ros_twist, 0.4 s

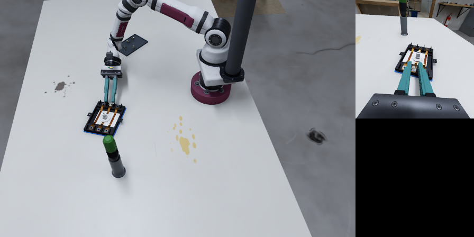R 424 32 805, 16 89 -42, 98 -18 -1, 17. Camera 275 837 1661, -10 -61 -78, -99 15 1

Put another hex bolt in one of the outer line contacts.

twist: {linear: {x: -0.033, y: -0.132, z: 0.028}, angular: {x: -0.36, y: 0.18, z: -0.04}}
gripper: {position: 0.017}
